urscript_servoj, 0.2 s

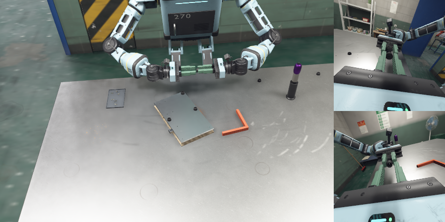R joints 68 40 -62 99 -34 40 -92, 469 -18 163, 0 100 -1, 100 0 0, 28. L joints 59 36 -50 99 -48 45 -83, 469 18 166, 1 -100 0, -100 -1 0, 19. Torso joints 412. Base. Camera 1868 -92 1287, -70 -4 -71, 2 100 -8
servoj([1.1881, 0.6997, -1.0903, 1.7246, -0.5892, 0.6912, -1.6106]) # right
rq_move(190) # right
servoj([1.0377, 0.6234, -0.8656, 1.7296, -0.8317, 0.7863, -1.4433]) # left
rq_move(211) # left
set_torso([0.412])
set_base([0.000, 0.000, 0.0000])

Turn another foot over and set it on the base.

servoj([1.1902, 0.6958, -1.0933, 1.7256, -0.5933, 0.6850, -1.6067]) # right
servoj([1.0358, 0.6174, -0.8657, 1.7273, -0.8319, 0.7855, -1.4450]) # left
rq_move(215) # left
